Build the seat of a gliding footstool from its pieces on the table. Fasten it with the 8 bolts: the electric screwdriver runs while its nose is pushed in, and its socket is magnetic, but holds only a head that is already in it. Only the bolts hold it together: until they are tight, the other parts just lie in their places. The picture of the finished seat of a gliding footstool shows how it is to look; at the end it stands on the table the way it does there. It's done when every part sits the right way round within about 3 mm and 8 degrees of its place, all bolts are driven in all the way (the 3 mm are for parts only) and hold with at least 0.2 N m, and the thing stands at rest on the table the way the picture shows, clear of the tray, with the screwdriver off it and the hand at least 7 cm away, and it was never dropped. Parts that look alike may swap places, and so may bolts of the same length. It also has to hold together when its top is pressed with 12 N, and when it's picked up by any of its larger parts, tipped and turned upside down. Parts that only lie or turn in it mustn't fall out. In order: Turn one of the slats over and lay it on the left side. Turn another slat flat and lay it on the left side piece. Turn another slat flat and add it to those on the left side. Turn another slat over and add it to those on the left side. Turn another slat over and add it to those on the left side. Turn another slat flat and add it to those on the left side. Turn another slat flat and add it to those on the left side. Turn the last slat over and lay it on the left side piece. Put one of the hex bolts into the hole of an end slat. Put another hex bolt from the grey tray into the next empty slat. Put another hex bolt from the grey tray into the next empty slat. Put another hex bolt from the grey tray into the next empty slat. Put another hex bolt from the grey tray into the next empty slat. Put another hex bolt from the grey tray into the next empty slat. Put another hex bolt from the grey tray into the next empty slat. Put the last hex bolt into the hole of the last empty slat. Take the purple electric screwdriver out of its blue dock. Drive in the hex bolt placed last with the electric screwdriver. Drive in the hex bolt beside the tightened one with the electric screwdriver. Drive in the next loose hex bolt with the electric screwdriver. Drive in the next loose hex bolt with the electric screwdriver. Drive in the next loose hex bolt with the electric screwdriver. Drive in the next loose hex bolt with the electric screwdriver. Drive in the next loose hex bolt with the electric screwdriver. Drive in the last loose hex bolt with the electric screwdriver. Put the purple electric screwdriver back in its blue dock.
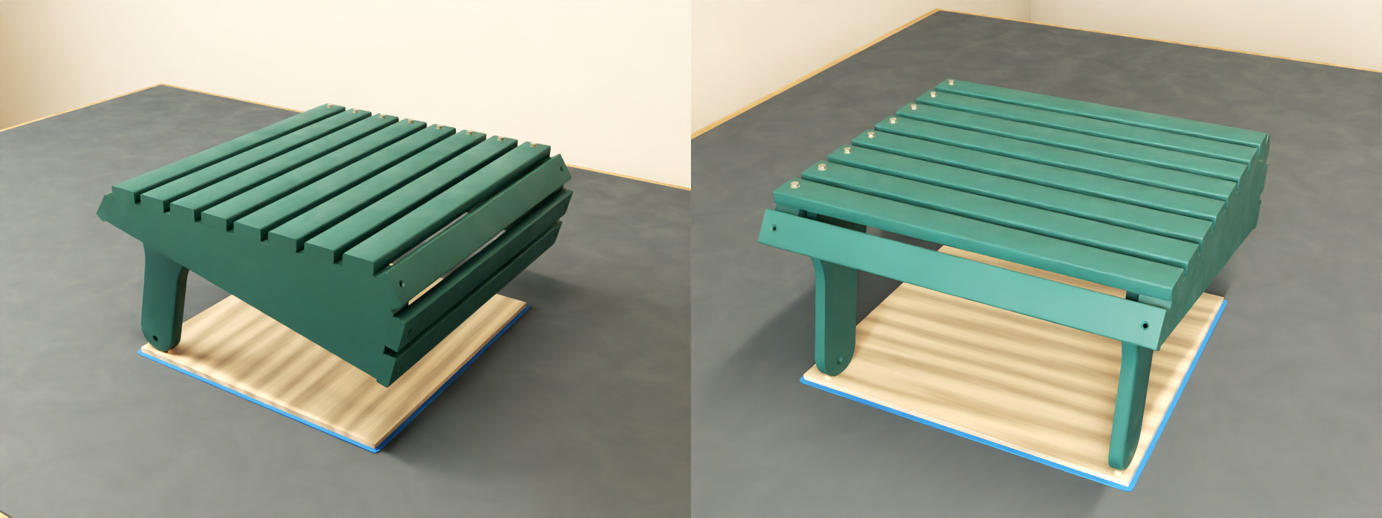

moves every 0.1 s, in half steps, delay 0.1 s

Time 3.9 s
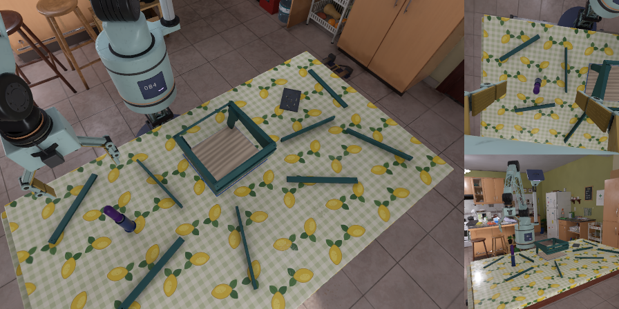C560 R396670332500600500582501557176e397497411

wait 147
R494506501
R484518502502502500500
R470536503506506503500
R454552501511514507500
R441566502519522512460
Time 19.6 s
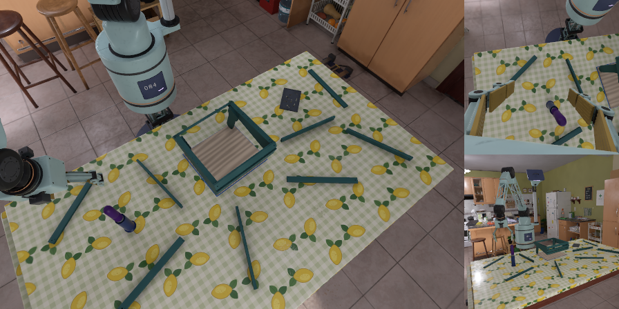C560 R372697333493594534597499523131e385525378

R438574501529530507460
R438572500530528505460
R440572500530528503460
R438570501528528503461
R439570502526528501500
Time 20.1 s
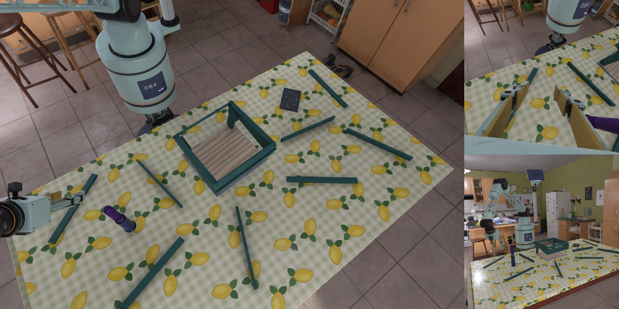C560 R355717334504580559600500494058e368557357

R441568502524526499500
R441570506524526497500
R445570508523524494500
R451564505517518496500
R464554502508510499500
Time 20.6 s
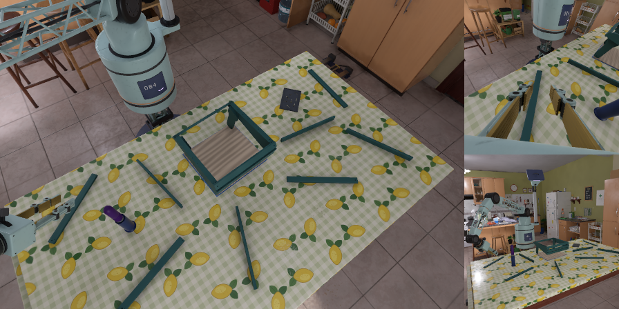C560 R340735335522565573596500471048e347591348

R480542502502504500500
R490532503
R496516500
hold
hold
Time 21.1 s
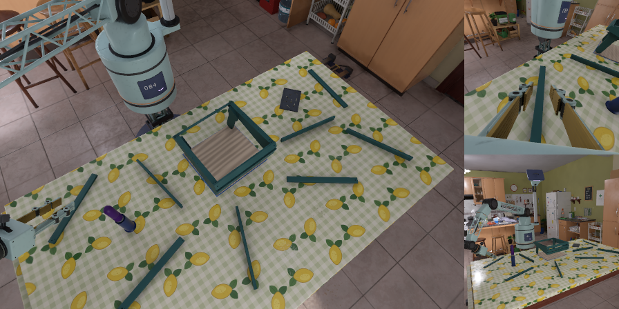C560 R337742335524564573595500469048e343599347

hold
hold
hold
hold
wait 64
R500510502
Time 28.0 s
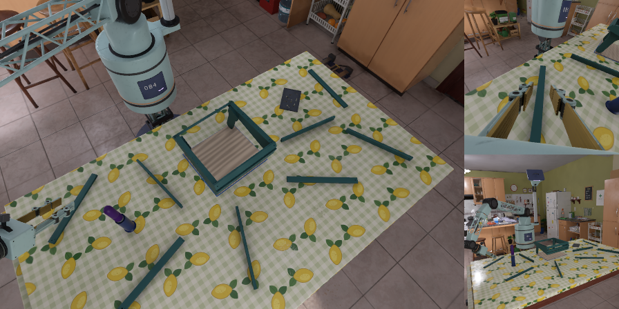C560 R337742335523564573595500470048e344598347

R500524504
R500538504
R500544502500498500500
R500538500
R502528500
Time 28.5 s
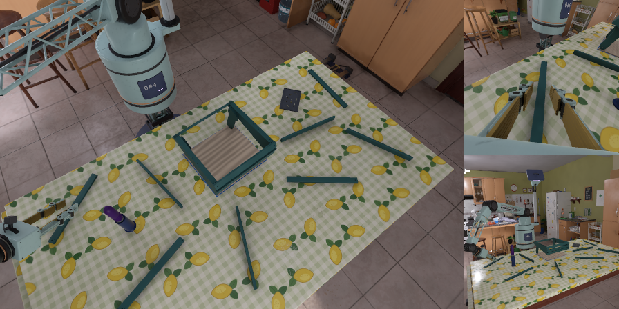C560 R337751336523564574596500470048e343606345

R500516498
R500510500
hold
R500502500
hold
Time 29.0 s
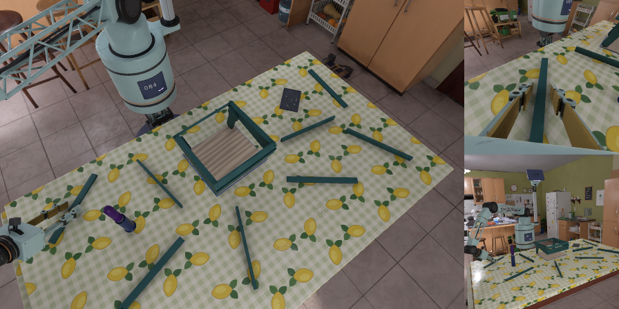C560 R337753336522564573596500471048e343608345

R500500500500500500460
R500500500500500500460
R500500500500500500460
R500500500500500500460
R500500500500500500468
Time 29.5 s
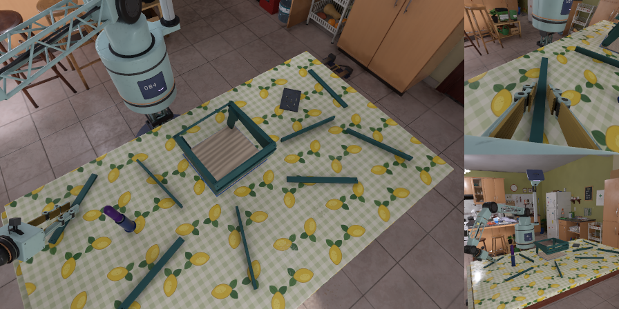C560 R337753336522564573596500471026e343608345

hold
hold
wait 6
R500492500
R500476500
R502452500494496501500
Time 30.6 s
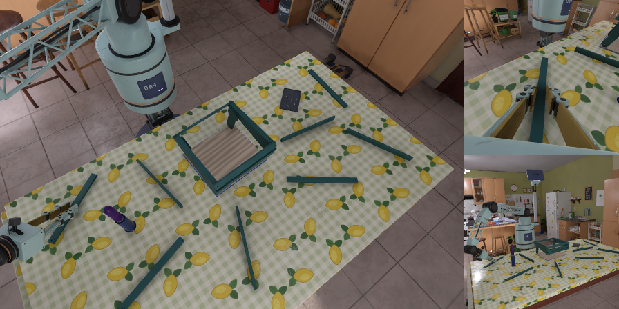C560 R337751336522564573596500471025e343606345

R506430499485490505500
R512420497479484506500
R517430494473478507500
R521442492471476507500
R521446492469476505500
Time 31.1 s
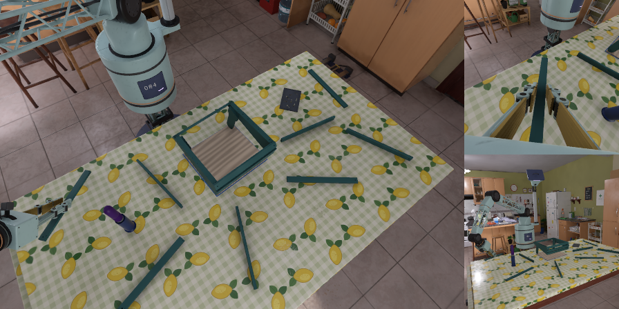C560 R340734335509579561599500486025e354573352

R521446492466474502500
R525446493464472500500
R527446489462472500500
R530444485458470498500
R532444483456468493500
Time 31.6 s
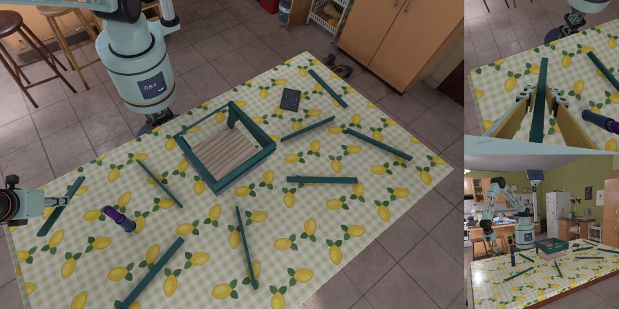C560 R347720332495595530599501513025e366539368

R532450481459468490500
R533460477461470488500
R531470475465472486500
R524478478473478485500
R518486482479482486500
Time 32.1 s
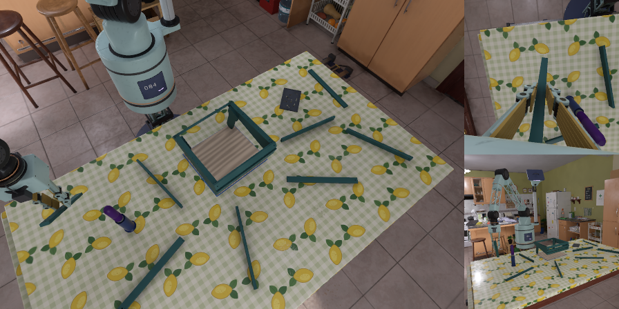C560 R356710326500600494592502539025e369521384

R516492484483486488500
R516494486485488490500
R516496486485488490500
R513498487487490491500
R513498487487490491500
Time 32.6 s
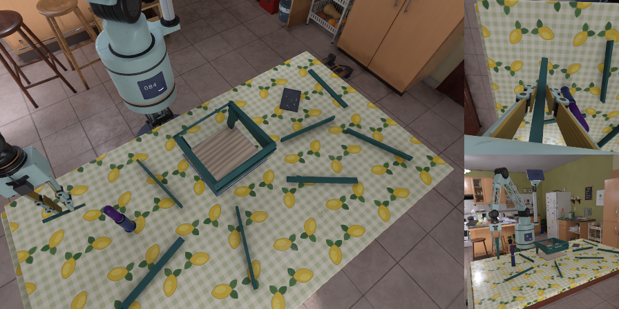C560 R361708322509598481587502550025e367518387

R514500485487490489500
R514500485487488489500
R516498484487488489500
R520500482485486486500
R520500478482484484500
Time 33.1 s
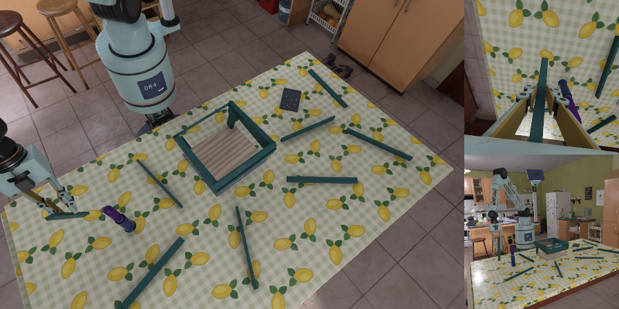C560 R365708319520594472580501560025e362520387

R525502470476478477500
R534504463473474473500
R541508454469470469500
R550510447466466460500
R554516443466464456500
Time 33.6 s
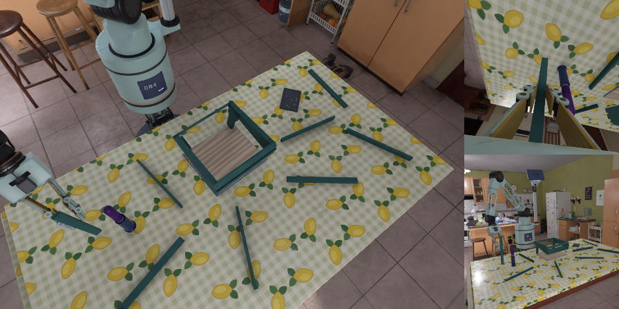C560 R376709309548578460563501578025e350532380

R554528441470468457500
R543536452478476463500
R510540479488488481500
R479534506496496496500
R462522520503502510500
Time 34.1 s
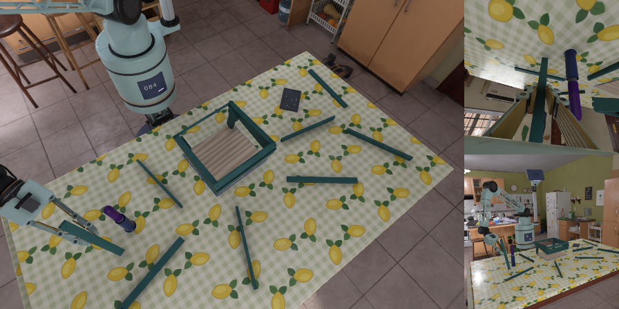C560 R382718301571560463546500589025e338556367

R453518523510502521500
R447522527517500530500
R443528526519498534500
R445536528520500536500
R447542527520500538500
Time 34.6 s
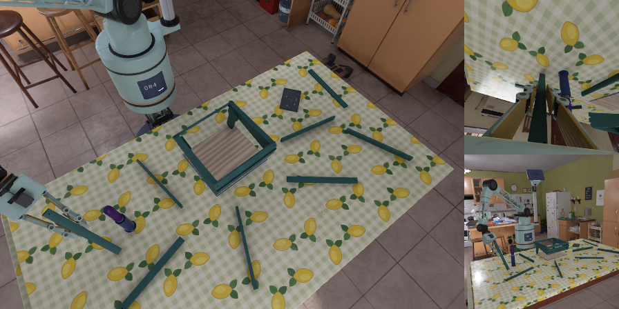C560 R368724309556578470547500588026e338548372

R451548523520500540500
R456552519522500541500
R464556516522500541500
R470556513520500538500
R479554508516500536500
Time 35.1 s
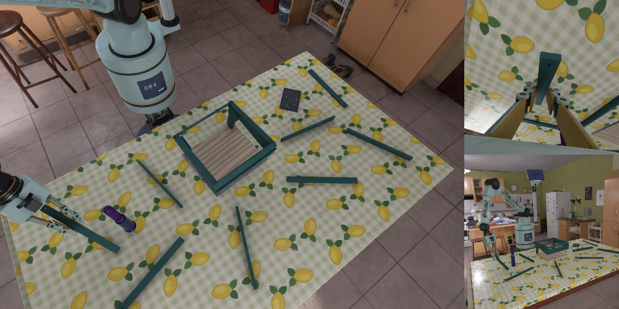C560 R356738315529595485546500589026e347548368

R485548505515500532500
R492544501513500528500
R494540499511500525500
R498536498508500521500
R498530496506502517500
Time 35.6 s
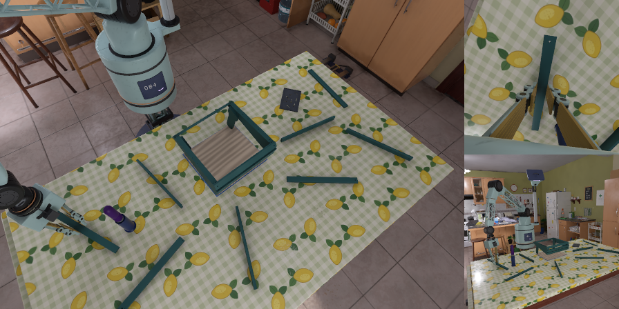C560 R354750316508600496546500589026e358555360

R500526498506502515500
R500522498507500513516
R500514496503500510500
hold
hold
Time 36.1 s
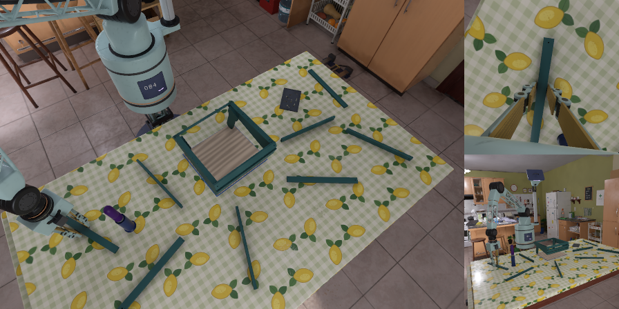C560 R354754316501600499546501589043e363558357

hold
hold
hold
hold
hold
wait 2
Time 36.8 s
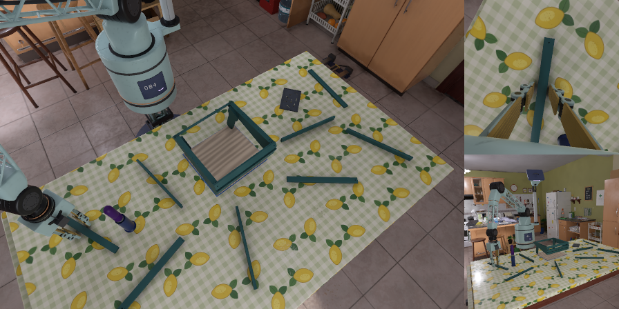C560 R354754315500600499546501589042e363559357

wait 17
R500498500
R502494498
R504492498
hold
R500498500
hold
R500498500500500500460
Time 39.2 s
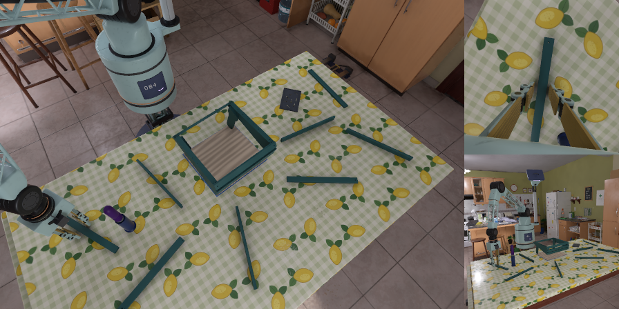C560 R354753315500600499546501589042e364558357

R500500500500500500460
R500500500500500500460
R500500500500500500469
hold
hold
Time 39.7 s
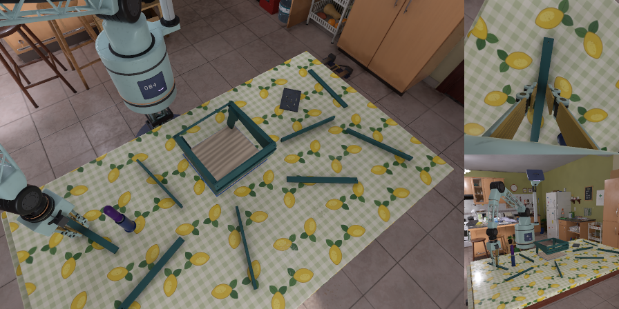C560 R354753315500600499546501589025e364558357

hold
hold
hold
hold
hold
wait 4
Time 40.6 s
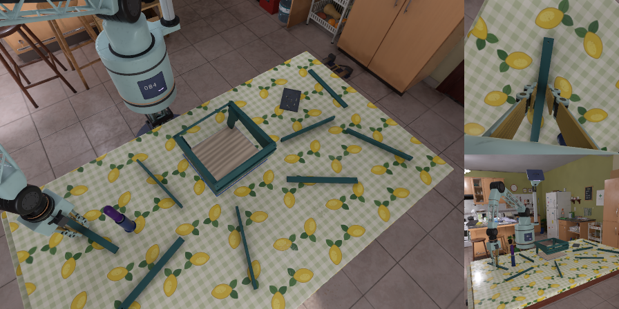C560 R354753315500600499546501589025e364557357

hold
hold
hold
hold
hold
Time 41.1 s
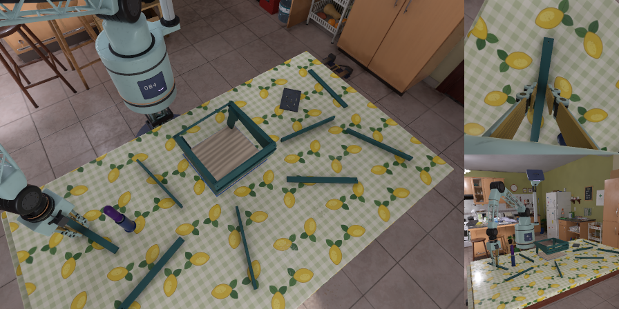C560 R354753315500600499546501589025e364557357

hold
hold
hold
hold
hold
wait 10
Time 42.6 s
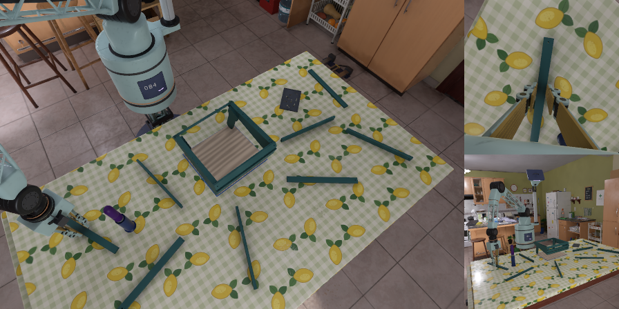C560 R354753315500600499546501589025e364558357

hold
hold
hold
hold
hold
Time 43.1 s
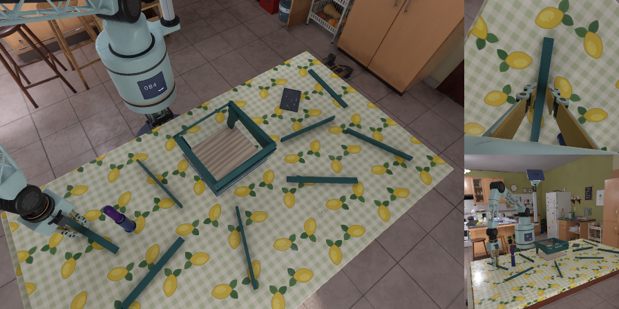C560 R354753315500600499546501589025e364557357

hold
R500488500
R502472502
R503450508500506500500
R506434515502514500500
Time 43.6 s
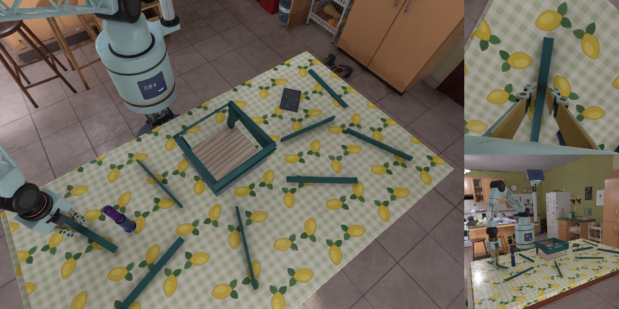C560 R354747316500600498548502588025e365552360

R512418521502528500500
R517410526502544500500
R521408530502550500500
R521404528502552498500
R521406528502552498500
